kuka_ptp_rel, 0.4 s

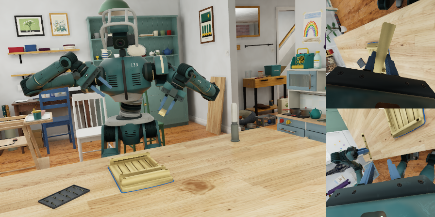R joints 83 50 -63 109 -65 72 60, 424 -80 333, 0 71 -71, 0 -71 -71, 38. L joints 48 49 -33 110 94 -94 38, 428 175 219, 0 -55 -84, 19 82 -54, 27. Torso joints 374. Base. Camera 1754 44 447, -98 9 -16, 11 99 -8

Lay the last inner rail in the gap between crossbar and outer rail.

R: PTP_REL {A1 0.64, A2 -3.71, A3 -1.05, A4 -1.97, A5 -1.82, A6 -0.78, A7 1.42}
L: PTP_REL {A1 3.40, A2 -9.39, A3 -2.42, A4 4.08, A5 -1.71, A6 4.27, A7 18.45}
L: GRIP(0.0)
